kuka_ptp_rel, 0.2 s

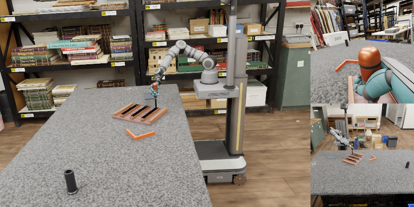R joints 25 58 58 100 47 16 -50, 481 330 144, -35 72 -60, 88 47 4, 0, tips 13 30 103, 18 41 104, 4 41 104. Torso joints 510. Base. Camera 449 2038 743, 3 -93 -36, -100 -1 -6

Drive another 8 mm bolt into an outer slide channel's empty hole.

SET_thumb({thumb_x 0.8, thumb_y 9.6, thumb_z -5.3})
SET_index({index_x -0.7, index_y -7.6, index_z -4.4})
SET_middle({middle_x 0.5, middle_y -3.8, middle_z -1.5})
